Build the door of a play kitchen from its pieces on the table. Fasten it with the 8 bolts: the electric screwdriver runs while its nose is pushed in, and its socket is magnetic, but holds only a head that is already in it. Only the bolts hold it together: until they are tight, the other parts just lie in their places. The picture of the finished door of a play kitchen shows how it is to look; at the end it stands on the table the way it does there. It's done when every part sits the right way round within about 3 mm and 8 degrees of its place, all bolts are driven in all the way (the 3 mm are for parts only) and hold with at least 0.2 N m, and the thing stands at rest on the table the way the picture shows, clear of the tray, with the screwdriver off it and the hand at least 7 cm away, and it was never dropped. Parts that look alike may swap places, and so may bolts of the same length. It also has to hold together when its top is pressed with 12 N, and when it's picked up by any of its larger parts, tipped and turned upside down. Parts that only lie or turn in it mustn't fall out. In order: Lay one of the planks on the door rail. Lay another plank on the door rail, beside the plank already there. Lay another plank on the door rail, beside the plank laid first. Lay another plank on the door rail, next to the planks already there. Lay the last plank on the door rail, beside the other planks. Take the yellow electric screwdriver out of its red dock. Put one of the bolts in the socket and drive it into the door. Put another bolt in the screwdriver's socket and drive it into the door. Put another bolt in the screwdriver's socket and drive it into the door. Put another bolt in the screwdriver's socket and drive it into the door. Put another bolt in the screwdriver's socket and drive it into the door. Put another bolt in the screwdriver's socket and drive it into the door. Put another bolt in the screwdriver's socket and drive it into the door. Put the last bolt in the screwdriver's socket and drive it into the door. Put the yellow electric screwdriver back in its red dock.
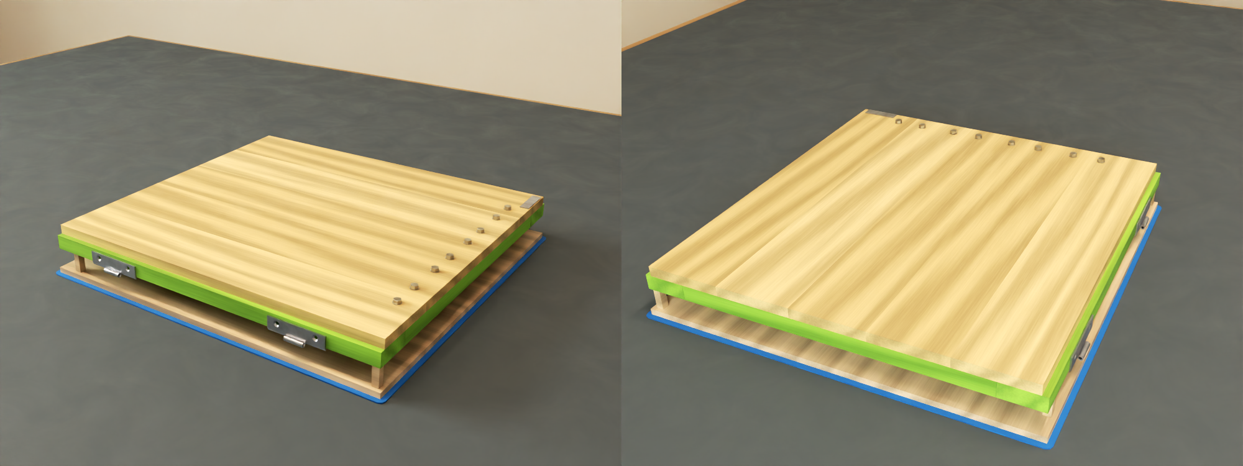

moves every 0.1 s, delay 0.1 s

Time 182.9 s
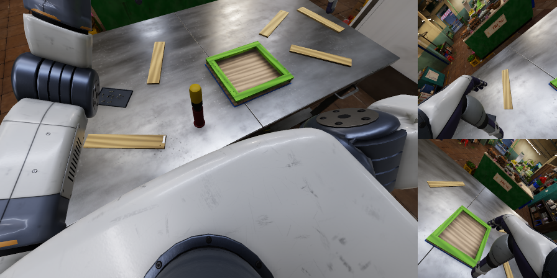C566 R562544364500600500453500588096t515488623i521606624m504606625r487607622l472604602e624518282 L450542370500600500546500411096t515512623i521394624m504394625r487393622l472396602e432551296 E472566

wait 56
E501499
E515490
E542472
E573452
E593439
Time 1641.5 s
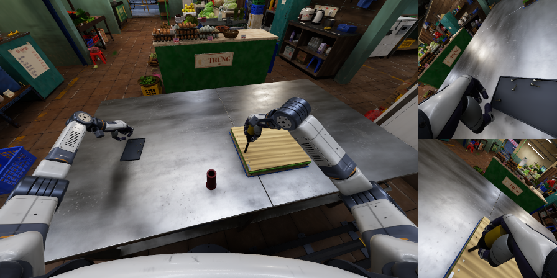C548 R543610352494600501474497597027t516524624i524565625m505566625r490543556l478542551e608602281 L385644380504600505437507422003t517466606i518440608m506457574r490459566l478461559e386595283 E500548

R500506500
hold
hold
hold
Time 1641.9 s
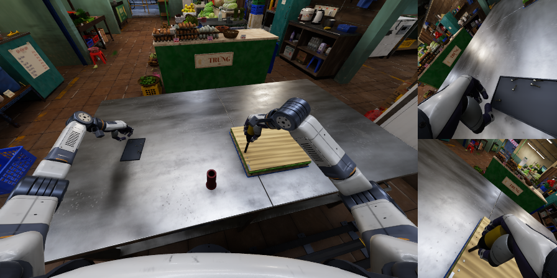C548 R543610352494600501474497597027t516524624i524565625m505566625r490543556l478542551e608602281 L385644380504600505437507422003t517466606i518440608m506457574r490459566l478461559e386595283 E500548

hold
R500506500
Rt501529490
hold
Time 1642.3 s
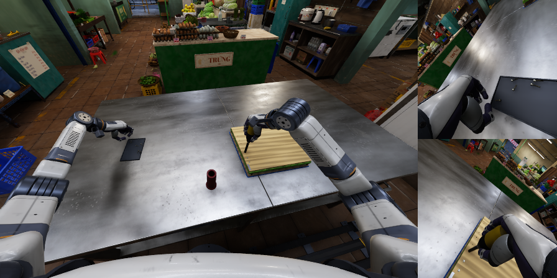C548 R543610352494600501474497597027t516524624i524565625m505566625r490543556l478542551e608602281 L385644380504600505437507422003t517466606i518440608m506457574r490459566l478461559e386595283 E500548

R500506501
Rt502529490
hold
R501506500
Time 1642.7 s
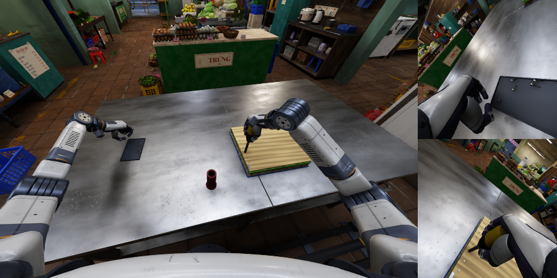C548 R543611353494600501474497597027t515524624i524565625m505566625r490543556l478542551e608602281 L385644380504600505437507422003t517466606i518440608m506457574r490459566l478461559e386595283 E500548

hold
Ri498488496
hold
R500506500
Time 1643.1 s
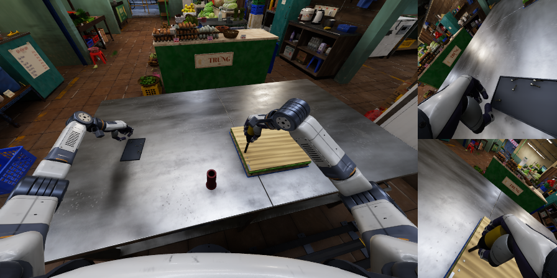C548 R543611352494600501474497597027t514524624i524564625m505566625r490543556l478542551e608602281 L385644380504600505437507422003t517466606i518440608m506457574r490459566l478461559e386595283 E500548

hold
R501506501t509530490i497492497m500486494
Rt507530490i497490497
hold
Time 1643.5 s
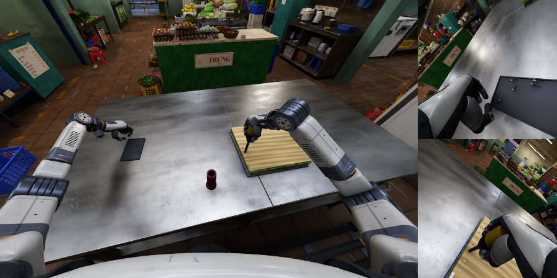C548 R543611352494600501474497597027t514523624i524564625m506566625r490543556l478542551e608602281 L385644380504600505437507422003t517466606i518440608m506457574r490459566l478461559e386595283 E500548

Rm500487495
hold
Re492512496
hold
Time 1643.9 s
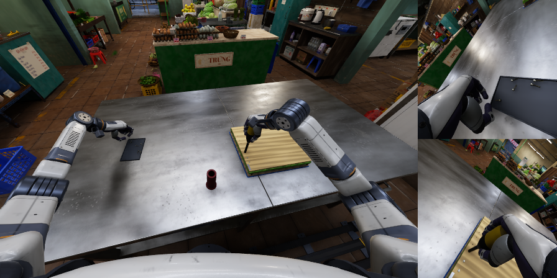C548 R543611353494600501474497597027t515523624i524565625m506566625r490543556l478542551e607603281 L385644380504600505437507422003t517466606i518440608m506457574r490459566l478461559e386595283 E500548

R500506500
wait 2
R500505500
R500503500t505530490
R500501500
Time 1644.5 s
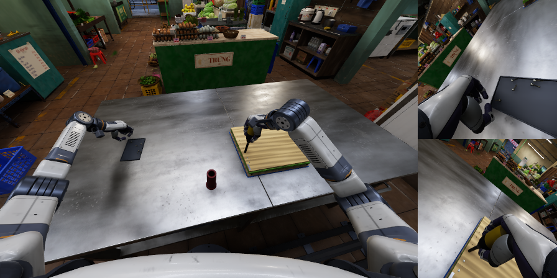C548 R543611352494600501474497597027t515523624i524565625m506566625r490543556l478542551e606604281 L385645380504600505437507422003t517466606i518440608m506457574r490459566l478461559e386595283 E500548

R500499500
R500497500t504530490
R500494500
R500489501500500501500i498488496
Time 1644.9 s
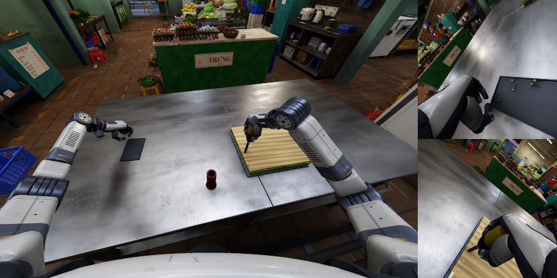C548 R543610352494600501474498597027t516524624i524565625m506566625r490543556l478542551e606604281 L385645380504600505437506422003t517466606i518440608m506457574r490459566l478461559e386595283 E500548

R500483500
R499482499
R499490499i498487496
Rt502529490
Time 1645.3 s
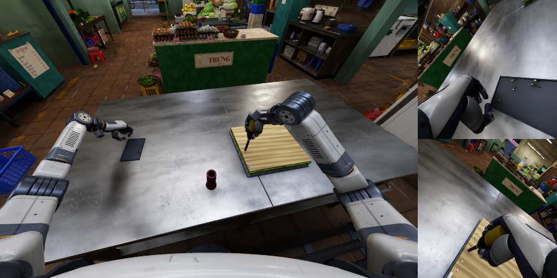C548 R543604352493600501474497597027t517524624i524566625m506566625r490543556l478542551e605602284 L385645380504600505437506422003t517466606i518440608m506457574r490459566l478461559e386595283 E500548

hold
hold
hold
hold
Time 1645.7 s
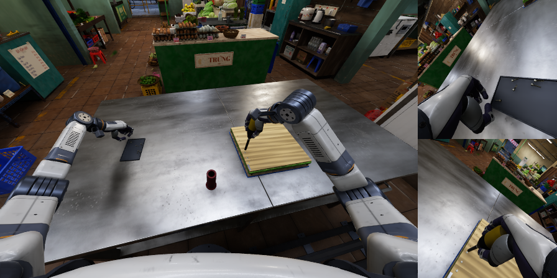C548 R543604352493600501474497597027t517524624i524565625m506566625r490543556l478542551e605602284 L385645380504600505437506422003t517466606i518440608m506457574r490459566l478461559e386595283 E500548

hold
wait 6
Rt501529490
hold
hold
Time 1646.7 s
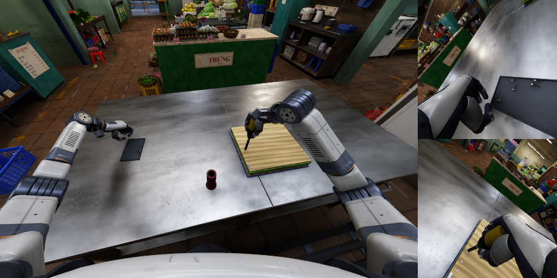C548 R543604352493600501474498597027t516524624i524565625m506567625r490543556l478542551e605602284 L385645380504600505437506422003t517466606i518440608m506457574r490459566l478461559e386595283 E500548

hold
Ri498488496
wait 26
Rt503529490
hold
hold
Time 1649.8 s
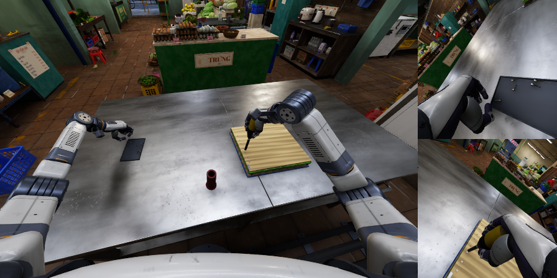C548 R543604352493600501474498597027t516524624i524565625m506567625r490543556l478542551e605602284 L385645380504600505437506422003t517466606i518440608m506457574r490459566l478461559e386595283 E500548

Rt502529490
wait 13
R499499501 L499500499 B500501499
R499499502500499500500 L498500497500499500500 B499502496
R498499503500498500500 L496500495 B499504493
R497498503500498500500 L495499493500498500500 B499506491
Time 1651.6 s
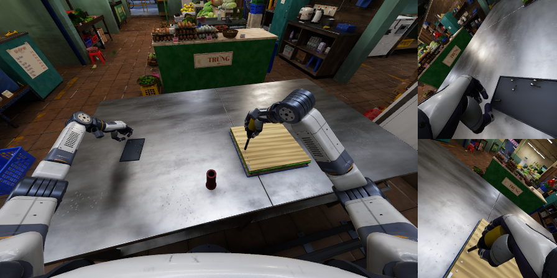C548 R543604353493600501473498596027t516524624i524565625m506567625r490543556l478542551e605602284 L385645379504600505438506422003t517466606i518440608m506457574r490459566l478461559e386595282 E500548

R495499505500498500500 L493500492500497500500 B498508489
R494498506500497500500 L492501490500497500500 B498509486
R494498508500496500500 L491500488500497500500 B498510483
R494499509500496500500 L491500487500496500500 B497512482
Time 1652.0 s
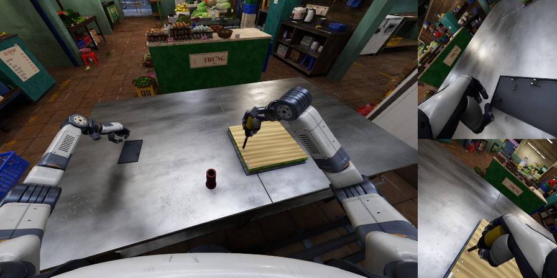C548 R540604356493600500469498595027t516524624i524565625m506567625r490543556l478542551e603601286 L381645375503600505441506419003t517466606i518440608m506457574r490459566l478461559e382597277 E500548

R493499510500496500500 L490499486500495500500 B496513480
R491498509501496500500 L489500485500496500500 B496514479
R490498510501496500500 L489500485500496500500 B496514478
R490500511500495500500 L489500485500495499500 B495514477
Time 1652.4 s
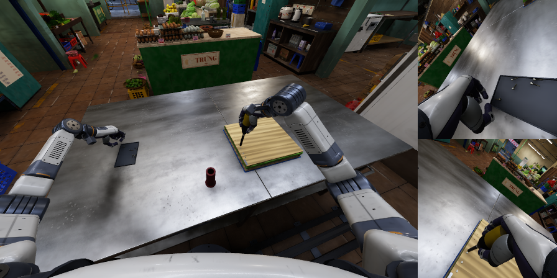C548 R537604360493600500463497593027t516524624i524565625m506567625r490543556l478542551e600601289 L377645369503600505447506416003t517466606i518440608m506457574r490459566l478461559e378597269 E500548

R490499512500495500500 L489500484500495500500 B495514476
R491498511500495500500 L489499484500495500500 B495515477
R490499512500495500500 L490500485500495500500 B495515477
R489499511500496500500 L489500486500495500500 B495514478
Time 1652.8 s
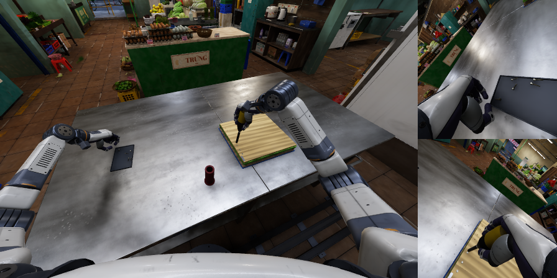C548 R533604365493600499457498590027t516524624i524565625m506567625r490543556l478542551e596599293 L372645363502600506453506412003t517466606i518440608m506457574r490459566l478461559e374597261 E500548

R490499511501496500500 L491501486500496500500 B494513478
R491498510501496500500 L492499487500496500500 B494512480
R492498508500496500500 L493499487500496500500 B495511481
R491499508500496500500 L493500489500497500500 B496510483
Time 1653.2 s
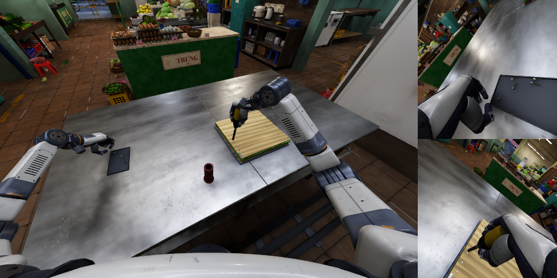C548 R529604369493600499451497587027t516524624i524565625m506567625r490543556l478542551e592598297 L369644358502600506459506409003t517466606i518440608m506457574r490459566l478461559e371595255 E500548

R492499508500497500500m499486494 L494501491500497499500 B496508486
R494499507500498500500 L495500493 B496507489
R496498504 L496499493500498500500 B497505491
R497499503500499500500 L497500495 B498504493
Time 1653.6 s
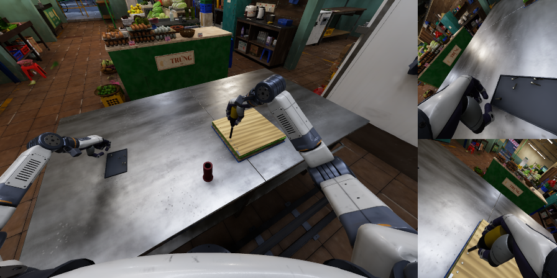C548 R526604372493600499448498586027t516524624i524565625m505566625r490543556l478542551e590597299 L367645354503600506462506408003t517466606i518440608m506457574r490459566l478461559e370595251 E500548

R498499502 L499500497 B499502496
R499499501
hold
hold
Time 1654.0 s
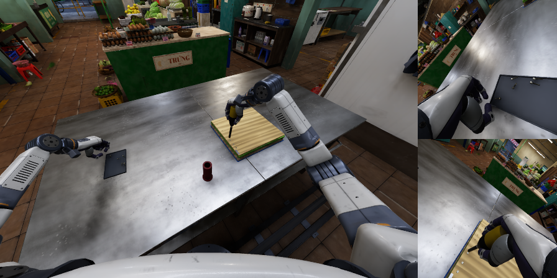C548 R525604372493600499448498585027t516524624i524565625m505566625r490543556l478542551e589597299 L367645353502600506462506408003t517466606i518440608m506457574r490459566l478461559e369594250 E500548

hold
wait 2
Rt501529490
hold
hold
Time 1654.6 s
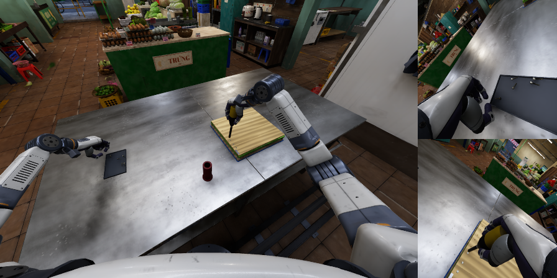C548 R525604372493600499448498585027t515524624i524565625m505566625r490543556l478542551e589597299 L366645353502600506462506408003t517466606i518440608m506457574r490459566l478461559e369594250 E500548

hold
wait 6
L500493500500501500500
L500482500500503500500
L501477501500508500500
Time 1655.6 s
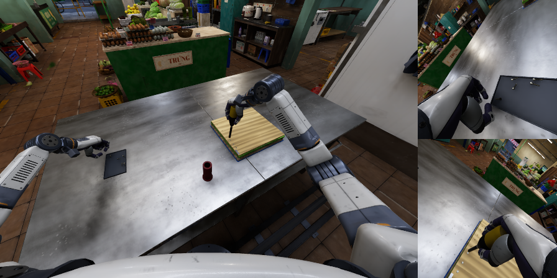C548 R526604372493600499448498585027t515524624i524565625m505566625r490543556l478542551e589597299 L367641353502600506461506408003t517466606i518440608m506457574r490459566l478461559e369593250 E500548

L502481501499514501500
L502487502499517501500
L502491503499517500500
L502493503499517500500
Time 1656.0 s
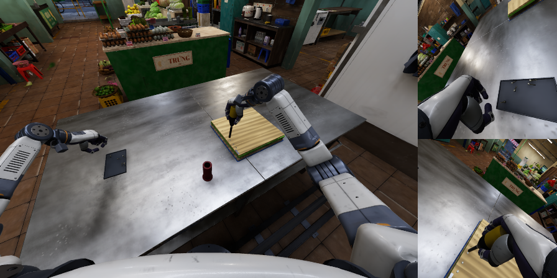C548 R525604372493600499448498585027t515524624i524565625m505566625r490543556l478542551e589597299 L367635354503600504442505419003t517466606i518440608m506457574r490459566l478461559e369591256 E500548

L501494503499518501500
L502496503499518501500
L502498503499517501500
L502501503499517501500
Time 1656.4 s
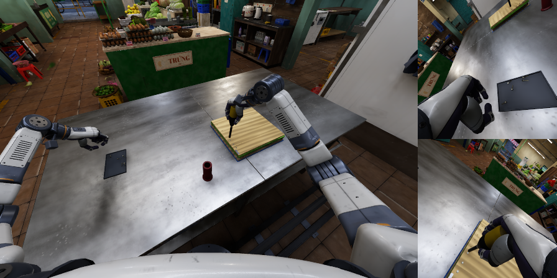C548 R525604372493600499448498585027t515524624i524565625m505566625r490543556l478542551e589597299 L368633355502600502423503436003t517466606i518440608m506457574r490459566l478461559e372590266 E500548

L501504503499518501500
L501511502499515501500
L500519501499510501500
L500524499499505501500
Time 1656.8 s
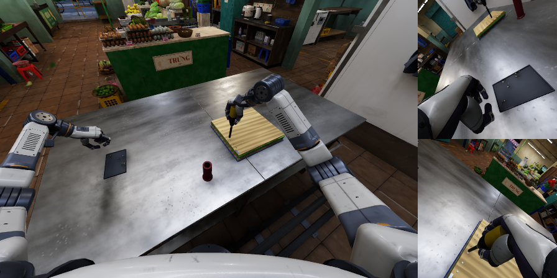C548 R525604372493600499448498585027t515524624i524565625m505566625r490543556l478542551e589597299 L368638356501600501411501454003t517466606i518440608m506457574r490459566l478461559e376589275 E500548

L500524499
L499518499
L500508499
hold
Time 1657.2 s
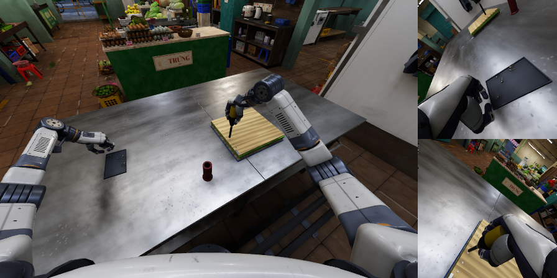C548 R526604372493600499448498585027t515524624i524565625m505566625r490543556l478542551e589597299 L368645356501600500411501455003t517466606i518440608m506457574r490459566l478461559e378591276 E500548

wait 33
Ri498487496
hold
hold
hold
hold
hold
hold
hold
hold
hold
hold
hold
hold
hold
hold
hold
hold
hold
hold
hold
hold
hold
hold
hold
hold
hold
hold
hold
hold
hold
hold
hold
hold
Ri497487496
hold
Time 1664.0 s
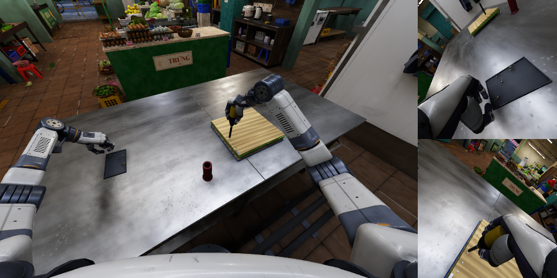C548 R526604372493600499448498585027t515524624i524565625m505566625r490543556l478542551e589597299 L368645356501600500411501455003t517466606i518440608m506457574r490459566l478461559e378591276 E500548

hold
hold
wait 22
Rt501529490
hold
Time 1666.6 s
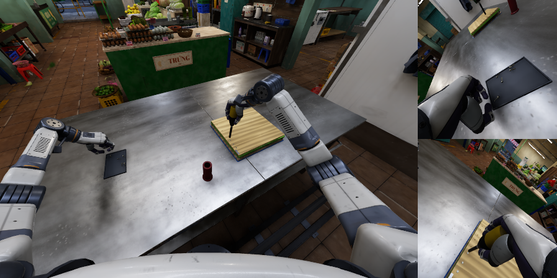C548 R526604372493600499448498585027t515524624i523565625m505566625r490543556l478542551e589597299 L368645356501600500411501455003t517466606i518440608m506457574r490459566l478461559e378591276 E500548

hold
Rm501487494
hold
hold
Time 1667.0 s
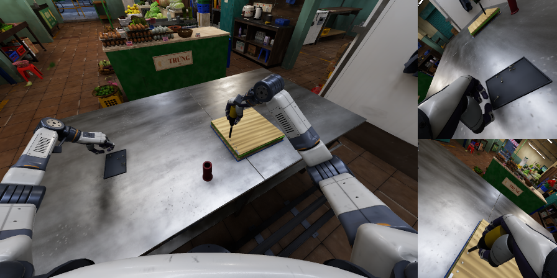C548 R525604372493600499448498585027t515524624i523565625m506567625r490543556l478542551e589597299 L368645356501600500411501455003t517466606i518440608m506457574r490459566l478461559e378591276 E500548

hold
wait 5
L501501499
L504504498501501500500
Rt502529490 L506506497
